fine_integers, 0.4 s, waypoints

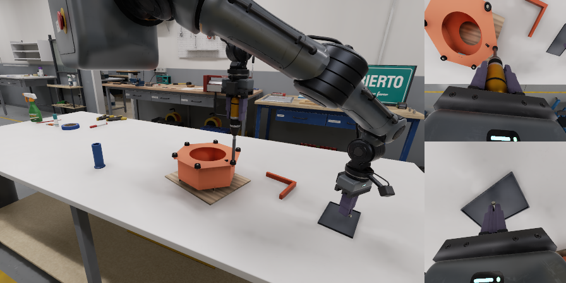R 511 -481 801, 1 5 -100, -97 26 0, 3. L 353 -139 1058, 0 0 -100, 26 -97 0, 35. Base. Camera -178 -644 1221, 61 72 -33, 77 -64 2
51058,-48086,80102,-18863,24601,466,259,35252,-13923,105808,31135,4063,49,3545,0,0,0

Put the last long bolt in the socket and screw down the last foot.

51026,-48081,80092,-18864,24598,453,22,35283,-13949,105505,31149,4070,3,0,6,-7,-3
